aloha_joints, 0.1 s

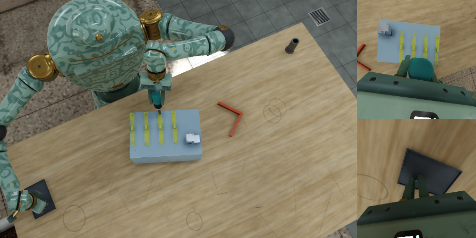R joints 83 65 -74 72 -129 101 27, 548 -510 25, 0 0 -100, -79 -61 0, 11. L joints 122 44 -70 132 133 -112 97, 430 116 300, 40 -22 -89, -50 -86 -1, 33. Torso joints 201. Base. Camera 863 8 1384, -29 13 -95, 43 90 0
[2.132, 0.772, -1.218, 2.306, 2.325, -1.948, 1.691, 0.30, 1.451, 1.136, -1.284, 1.263, -2.251, 1.771, 0.474, 0.10, 0.201, 0.000, 0.000, 0.000]

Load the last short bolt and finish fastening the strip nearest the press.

[2.133, 0.773, -1.216, 2.305, 2.329, -1.946, 1.690, 0.00, 1.458, 1.161, -1.305, 1.317, -2.237, 1.761, 0.291, 0.10, 0.201, 0.000, 0.000, 0.000]
